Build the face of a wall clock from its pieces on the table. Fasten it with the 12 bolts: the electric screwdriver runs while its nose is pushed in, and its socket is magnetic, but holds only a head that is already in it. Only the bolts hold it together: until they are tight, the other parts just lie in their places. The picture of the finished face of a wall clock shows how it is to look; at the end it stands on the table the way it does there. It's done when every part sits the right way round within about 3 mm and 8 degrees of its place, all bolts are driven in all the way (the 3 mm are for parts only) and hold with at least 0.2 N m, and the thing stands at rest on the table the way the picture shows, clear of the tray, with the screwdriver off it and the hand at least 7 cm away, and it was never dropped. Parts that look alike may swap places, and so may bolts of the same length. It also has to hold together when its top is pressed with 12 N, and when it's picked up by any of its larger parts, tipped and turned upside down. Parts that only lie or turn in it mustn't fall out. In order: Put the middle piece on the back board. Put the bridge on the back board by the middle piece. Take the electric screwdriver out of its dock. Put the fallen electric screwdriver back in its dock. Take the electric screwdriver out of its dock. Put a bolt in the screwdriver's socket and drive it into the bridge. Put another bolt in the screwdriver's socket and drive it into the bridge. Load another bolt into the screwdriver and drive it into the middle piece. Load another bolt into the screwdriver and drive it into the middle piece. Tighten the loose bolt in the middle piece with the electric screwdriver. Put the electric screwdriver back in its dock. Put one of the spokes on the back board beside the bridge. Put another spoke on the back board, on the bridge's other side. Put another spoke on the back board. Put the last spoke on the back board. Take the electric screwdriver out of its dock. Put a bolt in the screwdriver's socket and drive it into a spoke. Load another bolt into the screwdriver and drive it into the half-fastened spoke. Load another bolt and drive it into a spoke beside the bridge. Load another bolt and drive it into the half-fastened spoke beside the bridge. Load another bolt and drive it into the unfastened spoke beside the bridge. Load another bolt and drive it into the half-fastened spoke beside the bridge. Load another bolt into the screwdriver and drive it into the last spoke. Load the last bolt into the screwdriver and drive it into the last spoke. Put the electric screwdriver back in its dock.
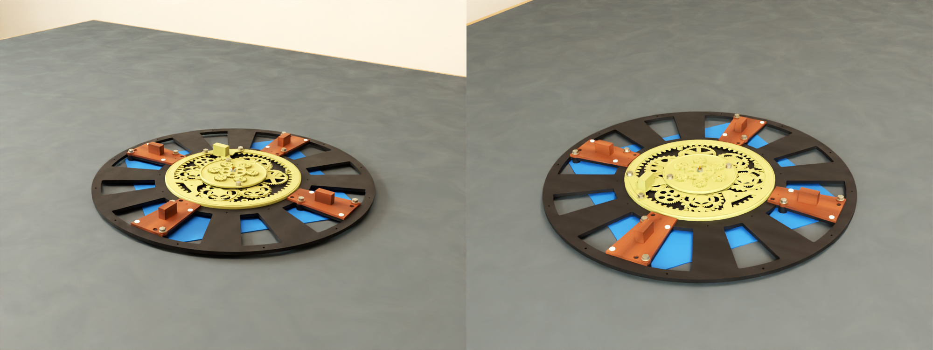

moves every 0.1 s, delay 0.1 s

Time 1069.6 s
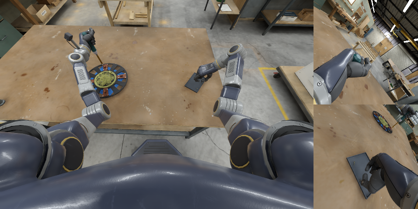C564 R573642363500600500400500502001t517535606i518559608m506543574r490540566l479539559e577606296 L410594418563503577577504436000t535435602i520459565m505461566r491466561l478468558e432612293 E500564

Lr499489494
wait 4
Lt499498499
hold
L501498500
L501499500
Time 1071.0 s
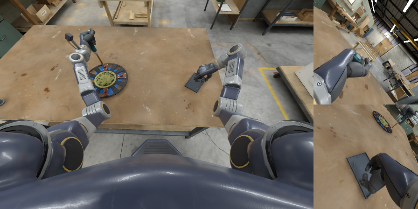C564 R573642363500600500400500502001t517535606i518559608m506543574r490540566l479539559e577606296 L410595418563503577577504436000t534435602i520459565m505461566r491466562l478467558e432612294 E500564

L501502499
L501502499
L501502499
hold
hold
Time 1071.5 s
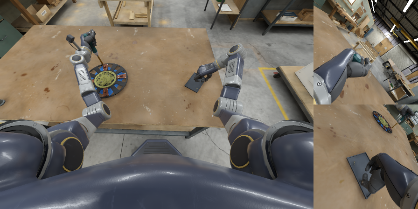C564 R573642363500600500400500502001t517535606i518559608m506543574r490540566l479539559e577606296 L410597418563504577577504436000t534435602i520459565m505461566r491466562l478467558e432612294 E500564

hold
hold
hold
Lt500498498i500495491
hold
hold
hold
hold
hold
hold
Lt499499500i501495491
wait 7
Lr498490493
hold
hold
L500501499
L500504499
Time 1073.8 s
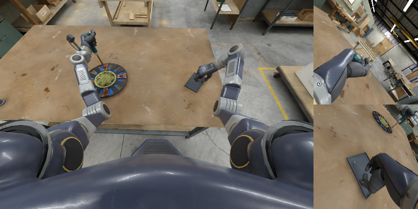C564 R573642363500600500400500502001t517535606i518559608m506543574r490540566l479539559e577606296 L410597418563504577577504436000t534435602i521459565m505461566r490466561l478467558e432612294 E500564

L500506499r499489494
L499507499
L499508499
L499508498t499498499
hold
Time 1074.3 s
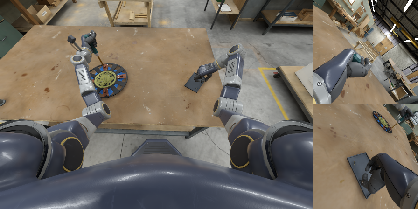C564 R573642364500600500400500502001t517535606i518559608m506543574r490540566l479539559e577606297 L410598419563504577577505437000t534435602i521459565m505461566r491466561l478467558e432612294 E500564

hold
hold
Ll499490492
hold
L499507498t500498498
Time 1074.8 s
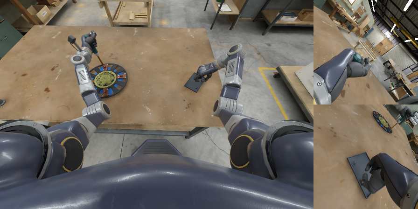C564 R573642364500600500400500502001t517535606i518559608m506543574r490540566l479539559e577606297 L410598419563505577577504437000t534435602i521459565m506461566r491466562l478467559e432612294 E500564

hold
Li500495491
hold
Lt499499499
hold
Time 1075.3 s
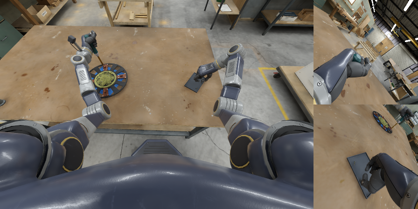C564 R573642364500600500400500502001t517535606i518559608m506543574r490540566l479539559e577606297 L410598419563505577577504437000t535434601i520459565m506461566r491466562l478467559e432612294 E500564

Ll500491491
hold
hold
hold
hold
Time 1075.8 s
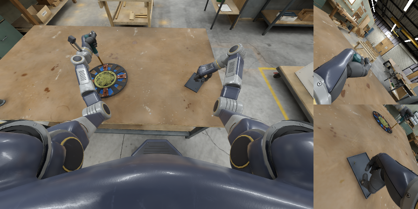C564 R573642364500600500400500502001t517535606i518559608m506543574r490540566l479539559e577606297 L410599419563505577577504437000t534435601i520459565m506461566r491466562l478467559e432612294 E500564

Lt500499500
hold
Li501495491
hold
hold
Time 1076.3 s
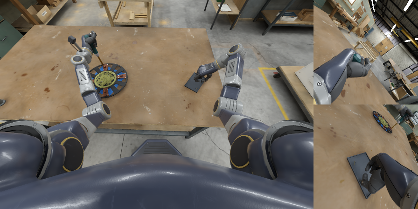C564 R573642364500600500400500502001t517535606i518559608m506543574r490540566l479539559e577606297 L410599419563505577577504437000t535435602i520459565m506461566r491466562l478467559e432612294 E500564

hold
hold
hold
hold
Lt499498499
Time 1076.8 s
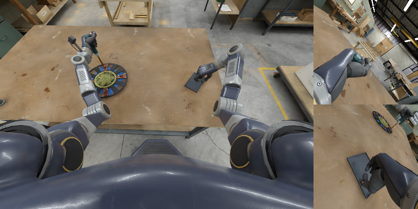C564 R573642364500600500400500502001t517535606i518559608m506543574r490540566l479539559e577606297 L410599419563505577577504437000t535435602i521459565m506461566r491466562l478467559e432612294 E500564

hold
hold
Lr499490493
hold
hold
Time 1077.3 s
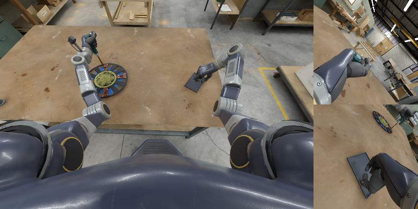C564 R573642364500600500400500502001t517535606i518559608m506543574r490540566l479539559e577606297 L410599419563505577577504437000t535435602i521459565m506461566r491466561l478467559e432612294 E500564

Li500495491
hold
hold
hold
hold
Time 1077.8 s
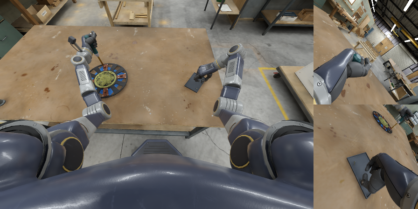C564 R573642364500600500400500502001t517535606i518559608m506543574r490540566l479539559e577606297 L410599418563505577577504437000t534435602i520459565m506461566r491466561l478467559e432612294 E500564

hold
hold
Lm500494489
hold
hold
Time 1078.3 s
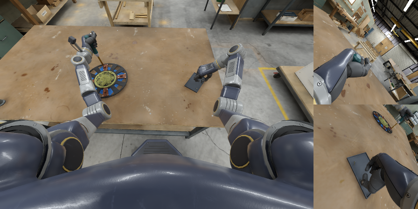C564 R573642364500600500400500502001t517535606i518559608m506543574r490540566l479539559e577606297 L410599418563505577577504437000t534435602i520459565m506461566r491466561l478467559e432612294 E500564

hold
Lr499489494
hold
Li501495491
Lt499498498
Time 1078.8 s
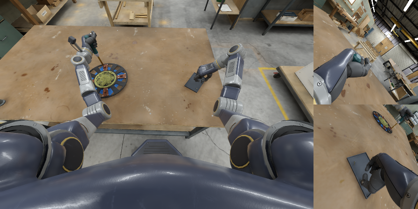C564 R573642364500600500400500502001t517535606i518559608m506543574r490540566l479539559e577606297 L410599418563505577577504437000t534435602i520459565m506461566r491466562l478467559e432612294 E500564

L500502498
L499500498e497501499
L502499494503500502500m499494489
R500499499 L506498488507500504500
L512499482510501507500
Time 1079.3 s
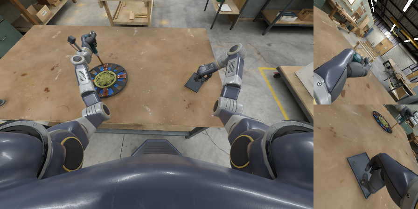C564 R573642364500600500400500502001t517535606i518559608m506543574r490540566l479539559e577606297 L411598417563504577577508437000t534434601i521459565m505461566r491466562l478467559e433614291 E500564

L516500478513501510500t500499500r498490493
L518503475515500511500
L518504474516500511500l500492491
L515504477514500510500
L512503481512500508500
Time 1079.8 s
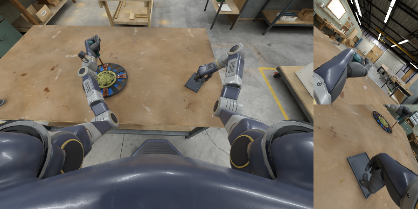C564 R573642363500600500400500502001t517535606i518559608m506543574r490540566l479539559e577606296 L420599405564497577572537442000t535435602i521459565m505461566r490466561l478468558e443621283 E500564

L508499487508500505500
L504492493m500494490r499489494
L501488498499500500500
L500489503496500498500i500495491
L498485510493501495500
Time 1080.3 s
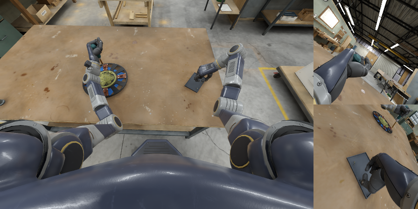C564 R573642363500600500400500502001t517535606i518559608m506543574r490540566l479539559e577606296 L422597401564493577570545445000t535435602i521459565m505461566r490466561l478468558e445622281 E500564

L496478516489501492500
L496474519486500491500
L496472519486499491500l501492492
L496476515488499492500e491487518
L497484510491499494500m501494490
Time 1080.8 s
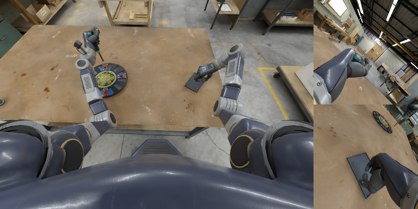C564 R573642363500600500400500502001t517535606i518559608m506543574r490540566l479539559e577606296 L421587410564499577575523438000t535435602i520459565m505461566r490466561l478468558e438618286 E500564

L498492506495499497500
L500496502498500499500
Lt499499498m500494490
hold
Li501495491
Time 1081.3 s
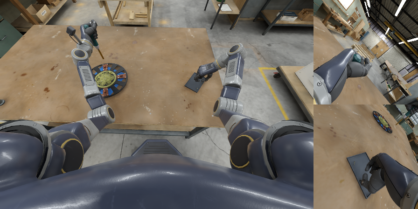C564 R573642363500600500400500502001t517535606i518559608m506543574r490540566l479539559e577606296 L420583413564502577576513437000t534435601i520459565m506461566r490466561l478468558e437615291 E500564

hold
R496499494500495500500 Lt499499500r499489494
R491499487500488500500
R487499482500484500500
R486499481500483500500 Lt500498500
R490500486500488500500
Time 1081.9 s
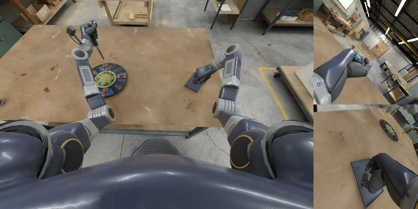C564 R568642357501600500402501481001t517535606i518559608m506543574r490540566l479539559e576608295 L420583413564502577576513437000t534435602i521459565m506461566r491466561l478468558e437615291 E500564

R496500494500495501500
Lm499494490
R500499499
hold
Ll500492493
Lm500494490
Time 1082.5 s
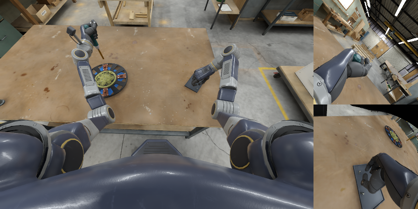C564 R567642356500600500403500476001t517535606i518559608m506543574r490540566l479539559e575608295 L420583413564502577576513437000t535435602i521459565m505461566r491466561l478468558e437615291 E500564

hold
Lt499498498
Li501495490
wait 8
Ll500492492
hold
Li500495491
hold
hold
Lm501494490
hold
hold
Lt500499499m500494490l501492492
hold
hold
hold
hold
hold
hold
R501500497 Lt500498500l500492492
R503502494
R505504491e505503494 Li501495491
R505506490500500499500 Lm499494490
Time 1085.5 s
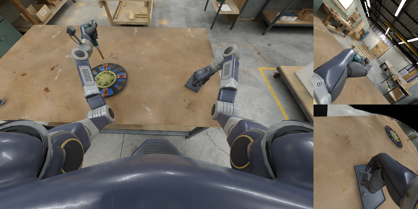C564 R568643354500600500403500476001t517535606i518559608m506543574r490540566l479539559e576609294 L420583413564502577576513437000t535435603i520459565m506461566r491466562l478467559e437615291 E500564

R505508490
R504508491 Lt499498498
R502507495
R500506498
R500504499
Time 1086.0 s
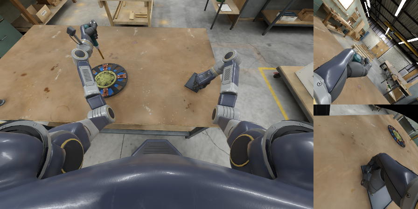C564 R570647351501600500403501477001t517535606i518559608m506543574r490540566l479539559e577612290 L420583413564502577576513437000t535435602i521459565m505461566r491466561l478467559e437615291 E500564

R500502499 Lm500494490
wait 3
Lt499498498
Rt500499501
R499500500t500499502
R499501501
R499501503
R498501506
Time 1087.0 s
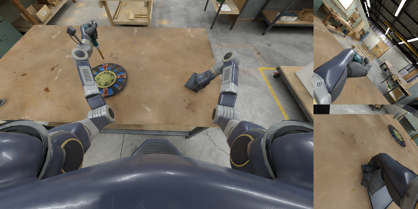C564 R570648351501600500403501477000t518536606i518559608m506543574r490540566l479539559e577612290 L420583414564502577576513437000t534434601i521459565m505461566r491466561l478467559e437615291 E500564

R497501508t499498502 Lm501494490
R498501508t499500501i500498500 Lt500499500
R498501507t499500500i500498499
R498501507t500503498i501496498m500500497r500501498l500500498
R499499505t501505497i501495497r500500497l500500497
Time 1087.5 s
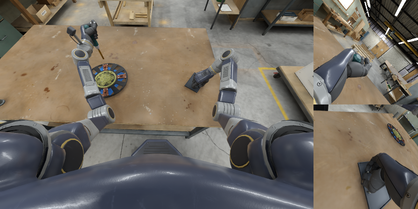C564 R569648355501600500403501477000t518536606i518557608m506543574r490540566l479539559e577609293 L420583414564502577576513437000t535435602i521459565m506461566r491466562l478467559e437615291 E500564

R499499503t500503499i500497499m500500497r500500497 Lm500494491
Rt500502500i500498500m500500497r500500497l501500498
Rt500502499i500498500m500500497r500500497l501501498
R500500499t500503499i500498500m500500497r500500497l501501498
R500501499i500498500m500500497r500500497l500500498 Lm499494490
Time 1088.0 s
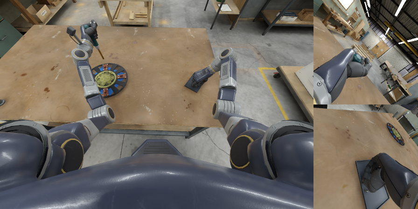C564 R568648357501600500403501476000t518540605i519553606m506543569r490540561l479540555e576608295 L420583413564502577576513437000t535435602i521459565m506460566r491466562l478467559e437615291 E500564

R500502499i500498500m500500497l500500498
Rt500503499i500498500m500500497r500501498l500500498 Lt499498499
Rl500501498
R501501499m500501498r499501499 Lm500494490r499490493
Rr499501499
Ri500498500m500501499l500501499 Lt499498498l500492491
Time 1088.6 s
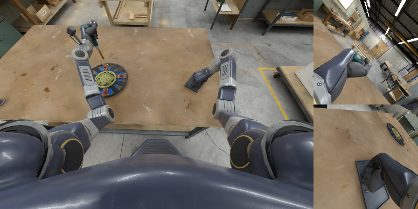C564 R568648357500600500403500476000t518540605i519552605m507544564r490541557l479541552e576608295 L420583414564502577576513437000t534435602i521459565m505460566r491466561l478467559e437615291 E500564

R500501499m500501499r500501499
Rr500501499
Rr500502499 Lr499489494
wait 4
Ll501492492
Re496499503 Lt500499500
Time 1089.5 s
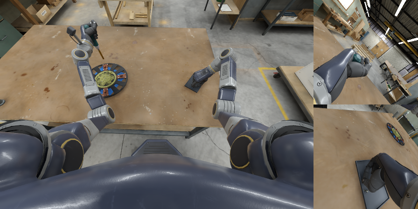C564 R568648357501600500403500476000t518541605i519552606m507545562r490543556l478542551e576607295 L420583414564502577576513437000t534434601i521459565m505461566r491466561l478468558e437615291 E500564

Rm500500501r500499501l500500501
Rt500499500i499502501m500498503r500498503l501499503
Rt500495501i499506502m500498509r500498508l501498507
Rt500494501i499507502m500499506r500499505l500499504
Ri499507502m500500504 Lm501494490
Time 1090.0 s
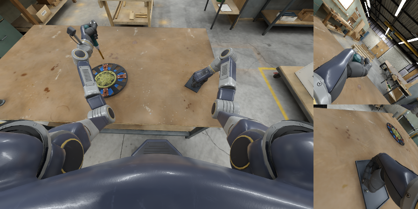C564 R568648357500600500403500477000t518539605i519554606m507543567r490541560l479540554e575608295 L420583414564502577576513437000t535435602i521459565m505461566r491466561l478468558e437615291 E500564

Rt500498501i499506503m500500502r500500502l500500502
R500499498i499503501m500500502l500500502
Rm500500502r500500502
R500497499i500501501m500500502r500499502l500499502
R500493499m500500502 Lt499498498i500495491m500494490
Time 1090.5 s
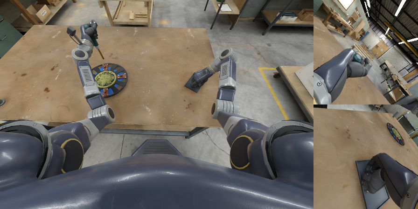C564 R568648357500600500403500477002t518535606i518560608m507543572r490541564l478540558e575608295 L420583413564502577576513437000t535435602i521459565m506460566r491466561l478468558e437615291 E500564

R499488501i500499500 Ll500492493
R499483504
R498481506
R498482508 Lm499494489
R498485508
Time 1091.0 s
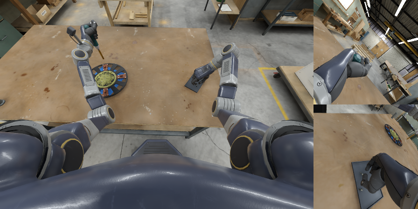C564 R568642359501600500403501476002t518534607i518560608m507543574r490540566l478539560e576605297 L420583413564502577576513437000t534434601i520459565m506460566r491466561l478467559e437615291 E500564

R499490505 Lr498489494
R499494502 Lt500499500
R500497500
hold
hold
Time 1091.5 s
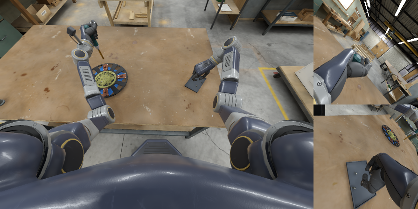C564 R567637362501600500403500476002t518534607i518560608m507543574r490540566l478539560e576602301 L420583413564502577576513437000t535435602i520459565m505460566r490466562l478467559e437615291 E500564

Lm500494489r499489494
Li501495491
hold
Ll500492492
Lt499498499
hold
hold
hold
Lt500498498m501494489
Ll501492492
hold
Lr499489493
Lt499498499
Lm500494489
hold
hold
hold
hold
Lm499494489l500492492
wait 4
Lr499489494
Rt500499500
R500500498500503500500t500500499i500499500
R501502498500506500500t500501500 Lm500494490
R502504497500512500500t500501500
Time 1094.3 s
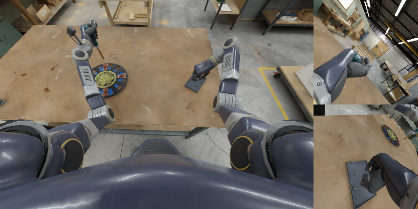C564 R567637362501600500402500478002t518534606i518560608m507543574r490540566l478539560e576602300 L420583413564502577576513437000t534435602i520459565m505461566r491466561l478467559e437615291 E500564

R503506496500518500500
R503508496500521500500
R503507496501521500500
R502505497501516500500
R501503498500510500500 Lt500499500
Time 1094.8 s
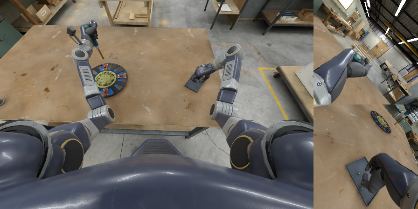C564 R569641361500600500401500510001t518535606i518559608m507543574r490540566l478539560e574611293 L420583413564502577576513437000t534435602i520459565m505461566r491466561l478467559e437615291 E500564

hold
R500500499500501500500
hold
Lm501494490
Lt499498498
hold
hold
hold
Lm500494490
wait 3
Lm499494490
hold
Ll500492491
hold
hold
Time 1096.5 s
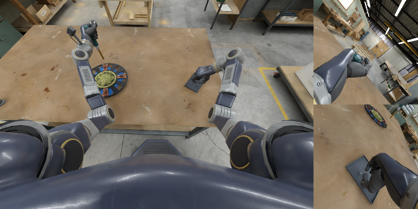C564 R569642360500600499402500519001t518535606i518559608m507543574r490540566l478539560e573613291 L420583413564502577576513437000t534435602i520459565m505461566r491466561l478468558e437615291 E500564

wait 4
Lt500498500m500494490
hold
hold
hold
R500500498 Lt499498498l501492492
R500502497
R499505495
R498509493 Lt499498498
R498511492
R499510494
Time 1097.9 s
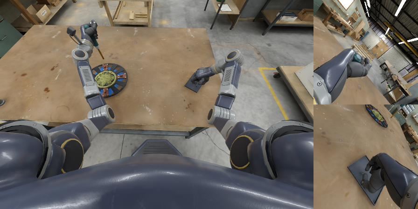C564 R568644359500600500402500519001t518535606i518559608m507543574r490540566l478539560e572614289 L420583413564502577576513437000t535435602i520459565m505461566r491466561l478468558e437615291 E500564

R500508497 Lm501494490r499490493
R500505498
R500503499
hold
Lm500494490
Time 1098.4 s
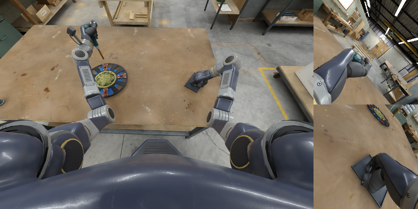C564 R568648357500600500402500519001t518535606i518559608m507543574r490540566l478539560e572616287 L420583413564502577576513437000t534434601i520459565m506461566r491466561l478468558e437615291 E500564

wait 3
Lt499499499l500492493
Lm499494490r498489494
Rt500501499i500498499l501500499
Rt500504498i501496498m500500497r500500497l501500497
Rt500504498i501495498 Lt500499500r499489494
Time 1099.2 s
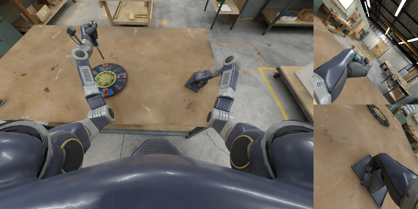C564 R568648358500600500402500519000t518536606i518558607m507543574r490540566l479539559e572616287 L420583414564502577576513437000t534435601i520459565m505461566r490466561l478467559e437615291 E500564

Rt500502499i500498499m500500497r500500497l501500497
Rt500502499i500498499m500500497r500500497l500500498
R500500499t500502500i500498500m500500497l500500498
R500501499t500502500m500500497r500500497l500500498
R500501499t500503500i500498500m500500497l500501498
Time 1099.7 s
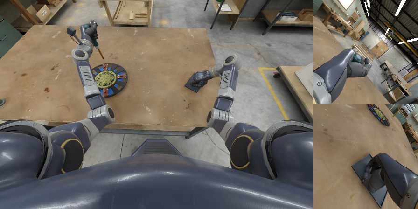C564 R568649358500600500402500519000t518539604i519554605m507543568r490540561l479539555e572616287 L420583413564502577576513437000t535435602i520459565m505461566r490466562l478467559e437615291 E500564

Rt500502499m500500497r500501497l500501498 Lt500498499l500492492
Rl500501498 Lm500494490
Rt500503499i500497500m500501498
Rr500501499l500501499
Rm500501498
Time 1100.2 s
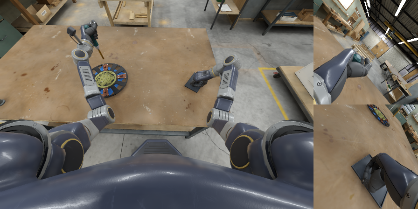C564 R568649358500600500402500519000t518539605i519553606m507544564r490541557l479540552e572616287 L420583414564502577576513437000t535435602i520459565m505461566r490466562l477467559e437615291 E500564

Rt501504498m500501499r499501499l500501499 Lt499498498
R501501499r499501499
hold
Rr500502499 Lm501494490
Ri501497499
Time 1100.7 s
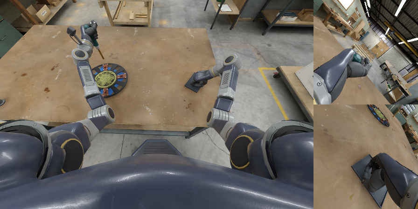C564 R568649358500600500402500519000t518540605i519553606m507545563r490542556l478542551e572616287 L420583414564502577576513437000t535434601i520459565m505461566r490466562l477467559e437615291 E500564

Lr499489493
hold
Rt500505498i500496498 Ll501492492
R500500498t500509495i501492495m500500501r500499501l500500501
R500498498t501514492i502488492 Lt499498500m500494490
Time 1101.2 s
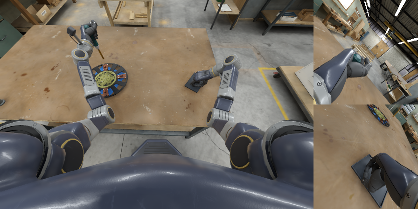C564 R568649358500600500402500519000t518540605i519553606m507545563r490543556l478542551e572616287 L420583414564502577576513437000t535434601i520459565m506461566r491466561l478467559e437615291 E500564

R500493499 Lr499489494
R500488499i503487492m500500499r500501499
R500486499l500500499 Lm499494490
R501487499
R501492499i503487491 Lt500498498
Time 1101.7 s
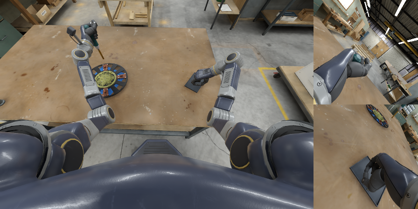C564 R568644357500600500402501519000t518541605i519553607m507545563r490543556l478542551e572615288 L420583413564502577576513437000t534435603i520459565m505461566r491466561l478467559e437615291 E500564

hold
Ll500492492
Lt499498498
hold
R499498499501501500500 L502498498
R497494499502503500500 L507497495499502500500
R494489498503506499500 L514496491499504500500
R490481497504510498500 L525494486499508501500
